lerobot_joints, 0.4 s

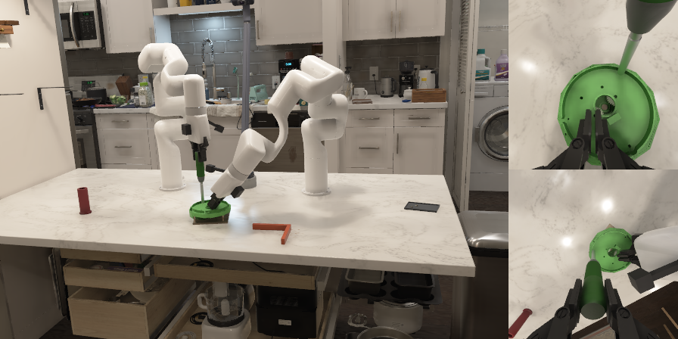R joints 26 -5 14 121 2 66 -102, 392 -48 233, -3 -1 -100, 64 77 -3, 30. L joints 153 -29 -124 132 40 24 -120, 453 22 70, -9 -64 -76, -96 26 -10, 5. Camera 2055 645 603, -93 -27 -24, -27 96 -5
{"right_j1.pos": 26.1, "right_j2.pos": -5.0, "right_j3.pos": 13.5, "right_j4.pos": 121.1, "right_j5.pos": 1.9, "right_j6.pos": 66.2, "right_j7.pos": -101.6, "right_grip.pos": 34, "left_j1.pos": 153.1, "left_j2.pos": -29.3, "left_j3.pos": -124.0, "left_j4.pos": 132.2, "left_j5.pos": 39.6, "left_j6.pos": 24.0, "left_j7.pos": -119.9, "left_grip.pos": 5}

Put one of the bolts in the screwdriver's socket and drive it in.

{"right_j1.pos": 26.1, "right_j2.pos": -5.3, "right_j3.pos": 13.6, "right_j4.pos": 122.6, "right_j5.pos": 1.8, "right_j6.pos": 64.5, "right_j7.pos": -101.5, "right_grip.pos": 23, "left_j1.pos": 153.5, "left_j2.pos": -29.6, "left_j3.pos": -124.4, "left_j4.pos": 132.3, "left_j5.pos": 39.4, "left_j6.pos": 23.5, "left_j7.pos": -119.8, "left_grip.pos": 9}
